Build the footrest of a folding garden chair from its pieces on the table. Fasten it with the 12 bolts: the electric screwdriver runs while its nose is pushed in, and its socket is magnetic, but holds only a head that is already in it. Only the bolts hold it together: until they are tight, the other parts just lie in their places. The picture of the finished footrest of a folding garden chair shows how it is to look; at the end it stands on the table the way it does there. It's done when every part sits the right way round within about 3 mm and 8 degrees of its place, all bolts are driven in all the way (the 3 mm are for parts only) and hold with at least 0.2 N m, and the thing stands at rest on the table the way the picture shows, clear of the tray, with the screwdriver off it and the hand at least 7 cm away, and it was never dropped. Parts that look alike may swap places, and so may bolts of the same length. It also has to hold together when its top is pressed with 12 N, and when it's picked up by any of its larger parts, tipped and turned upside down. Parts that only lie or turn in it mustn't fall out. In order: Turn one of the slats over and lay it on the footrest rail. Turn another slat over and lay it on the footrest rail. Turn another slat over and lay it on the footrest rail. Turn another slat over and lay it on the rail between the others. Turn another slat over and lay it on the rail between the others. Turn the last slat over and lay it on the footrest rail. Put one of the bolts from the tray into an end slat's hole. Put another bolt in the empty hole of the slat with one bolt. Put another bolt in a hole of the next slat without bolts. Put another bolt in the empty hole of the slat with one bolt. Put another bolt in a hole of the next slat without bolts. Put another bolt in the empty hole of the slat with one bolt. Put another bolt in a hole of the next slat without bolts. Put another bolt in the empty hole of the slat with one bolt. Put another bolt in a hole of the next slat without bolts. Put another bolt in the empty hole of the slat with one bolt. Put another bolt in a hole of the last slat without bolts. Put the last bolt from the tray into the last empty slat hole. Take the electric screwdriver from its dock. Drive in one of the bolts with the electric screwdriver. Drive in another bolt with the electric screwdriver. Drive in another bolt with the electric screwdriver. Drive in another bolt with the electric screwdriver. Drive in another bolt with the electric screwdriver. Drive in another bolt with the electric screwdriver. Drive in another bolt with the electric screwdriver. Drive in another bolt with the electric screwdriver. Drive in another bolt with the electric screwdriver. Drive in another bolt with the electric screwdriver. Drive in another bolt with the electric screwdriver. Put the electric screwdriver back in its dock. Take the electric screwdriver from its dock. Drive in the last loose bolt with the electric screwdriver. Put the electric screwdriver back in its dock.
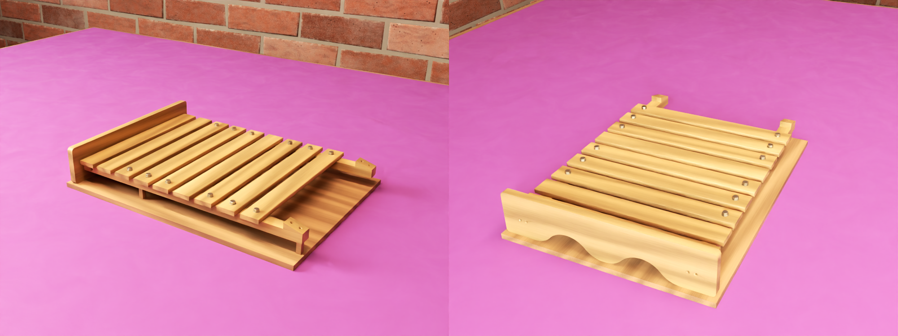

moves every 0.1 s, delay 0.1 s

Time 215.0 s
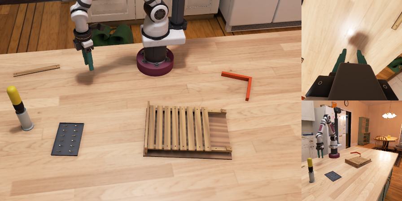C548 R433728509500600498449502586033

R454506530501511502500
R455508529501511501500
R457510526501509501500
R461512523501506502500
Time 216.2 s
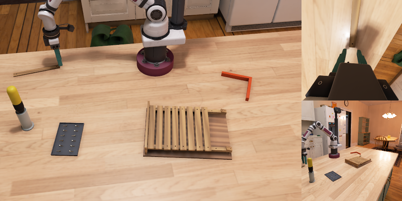C548 R397743532500600499471501596033

hold
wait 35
R499501500
R498502500
R496504499
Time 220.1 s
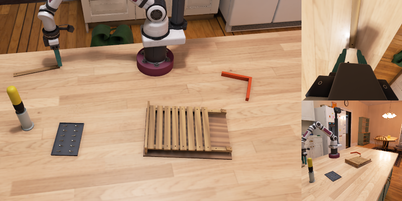C548 R396743532499600499471500596033

R494507498
R493509498
R495509498
R497507499
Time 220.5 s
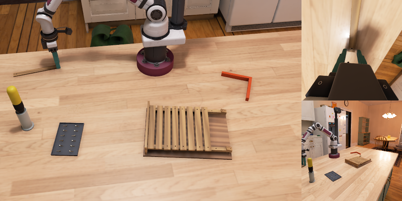C548 R394746532499600500471500596033

R499505500
R500503500500500500497
hold
hold
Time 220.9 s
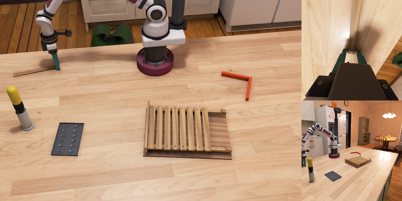C548 R393748531500600500471500596032

R500500500500500501497
hold
R500500500500500500497
hold
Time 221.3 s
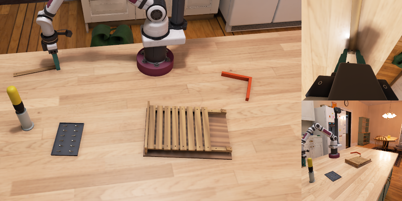C548 R393748531499600500471500596024

R500500500500500500497
hold
R500500500500500500497
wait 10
R500496500
R500492500
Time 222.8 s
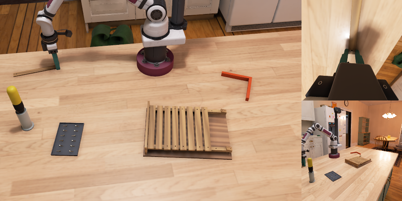C548 R393748531499600500471500596022

R500485499
R501477498500500499500
R506470495499501496500
R512467490499502494500
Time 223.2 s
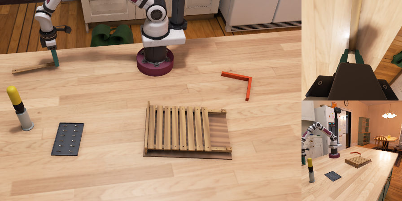C548 R394742531499600500471500596022

R518466484499504490500
R524467480498505485500
R526470477497506482500
R526473475497506482500
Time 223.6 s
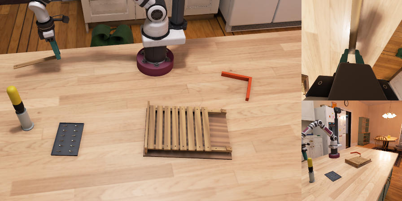C548 R401727525513599497477506597022

R526476474497506481500
R527479473497506481500
R527480471497507481500
R527481470497507481500
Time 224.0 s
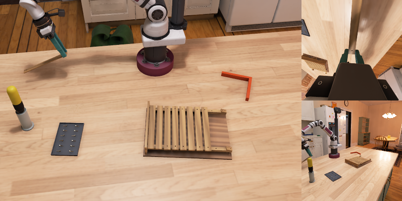C548 R412716513537592491488514598022

R527482469497506481500
R528483469497506480500
R528484469497507480500
R527486468497507481500
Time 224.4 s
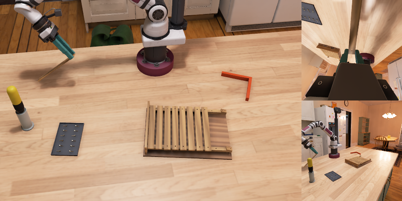C548 R424708500560578483502519598022

R527487466497506481500
R526487466497507481500
R527489467497507481500
R528491467497507482500
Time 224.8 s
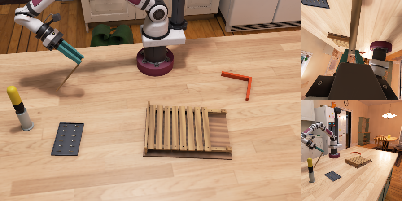C548 R436702486576559474517520596022

R528492468497507481500
R529492469497507481500
R530492470497507482500
R531492471497507482500
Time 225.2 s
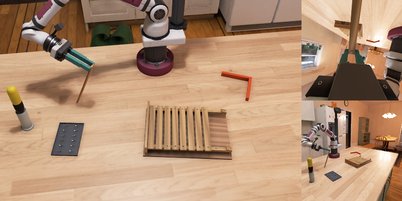C548 R448698472586536464532517593022

R531493472497507481500
R531495474497507481500
R532496474497507482500
R533497474498506483500
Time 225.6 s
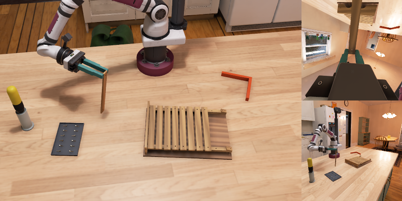C548 R462695459589510455544511589022

R532498476498506485500
R531499478498505488500
R527502482499503491500
R522505486500502495500
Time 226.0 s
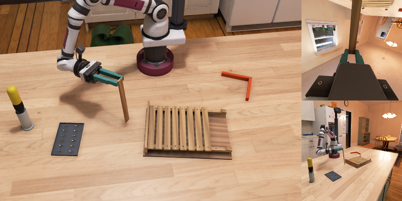C548 R476693448584489448553503585022

R513509492500502497500
R503512499
R494511504500500500500
R489509507
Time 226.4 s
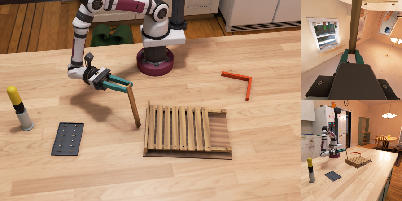C548 R481696445582484446555501584022

R485507510
R482505512
R478506514
R475509516
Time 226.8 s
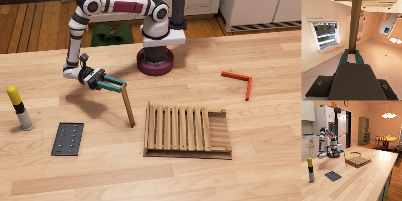C548 R475700449583484446555501584022

R476510516502500503500
R479510513504500507500
R481510511507500510500
R483510511508500513500
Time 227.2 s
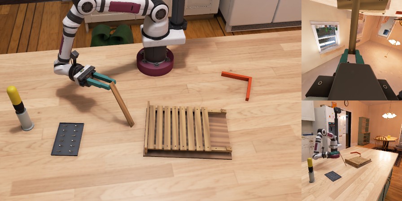C548 R465704456583489446555501584022

R484511510509500515500
R483512510510500516500
R483513511510500516500
R483513511510500516500
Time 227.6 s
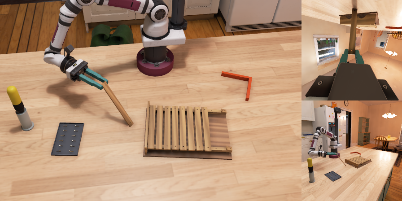C548 R457709461583514446554501584022

R484514511511500516500
R484515510511500517500
R486515509510500517500
R488515508510500516500
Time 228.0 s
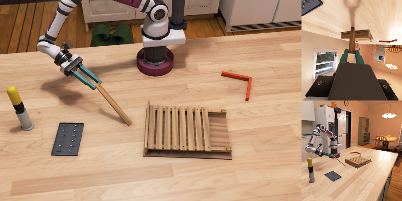C548 R450715465576542450554501584022

R489516506510500516500
R490517506511500517500
R491517505511500517500
R491518505511500516500
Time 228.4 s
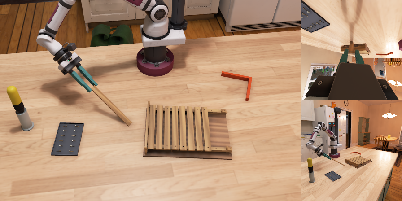C548 R445722469563566459554501584022

R492519505510500516500
R493519505510500517500
R494520505511500517500
R494520504511500516500
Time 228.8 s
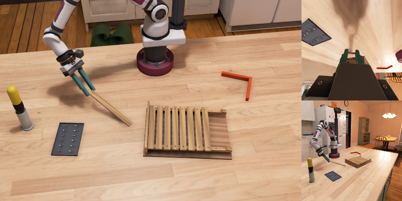C548 R441731471545584470554501584022

R495520503510500516500
R496519502510500516500
R497517502510500515500
R498515502509499514500
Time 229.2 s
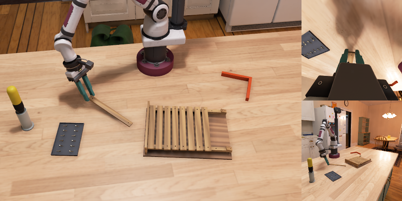C548 R439740473524596485554500584022

R499513502507499511500
R499511501505500509500
R499509501504500507500
R500507501504500506500
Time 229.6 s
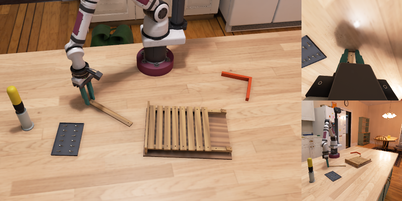C548 R438746473507600496554500584022

R500506500503500505500
R500504499502500504512
R500502500
hold
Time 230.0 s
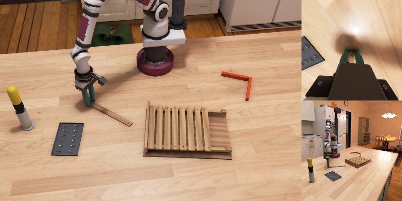C548 R438748473499600500554500584022

hold
hold
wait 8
R500498500
R500494500
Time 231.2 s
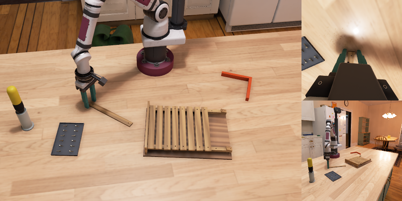C548 R438748473499600500554500584034

R501488499
R503482498
R509482494
R515486490
